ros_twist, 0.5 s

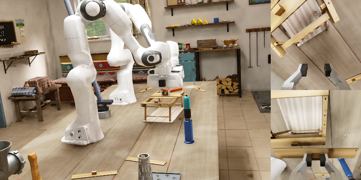R 435 -118 175, 0 -1 -100, 98 -19 0, 17. L 424 240 147, -3 -21 -98, -75 65 -12, 36. Camera 720 -1784 579, -26 94 -22, 97 24 -9

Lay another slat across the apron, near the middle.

right_twist: {linear: {x: -0.078, y: 0.171, z: -0.024}, angular: {x: 0.00, y: 0.00, z: 0.07}}
right_gripper: {position: 0.000}
left_twist: {linear: {x: 0.018, y: 0.204, z: -0.037}, angular: {x: 0.13, y: -0.12, z: -0.63}}
left_gripper: {position: 0.036}
